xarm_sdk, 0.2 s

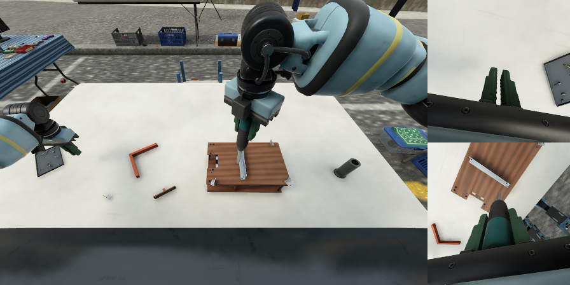R 422 -81 321, 3 -3 -100, -71 -71 0, 32. L 522 579 83, 0 0 -100, 0 100 0, 8. Base. Camera 156 -2 609, 62 0 -78, 0 -100 0
right.set_servo_cartesian([422.4, -81.4, 321.0, -180.0, -2.1, -44.8])
right.set_gripper_position(250)
left.set_servo_cartesian([521.7, 578.8, 82.6, -179.8, -0.2, -179.8])
left.set_gripper_position(59)
base.move(0.0, 0.0, 0.0)

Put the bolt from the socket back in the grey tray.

right.set_servo_cartesian([422.4, -80.0, 322.3, -180.0, -2.1, -44.8])
right.set_gripper_position(3)
left.set_servo_cartesian([521.6, 579.8, 82.1, -179.7, -0.2, -179.8])
left.set_gripper_position(68)
base.move(0.0, -17.2, 0.0)
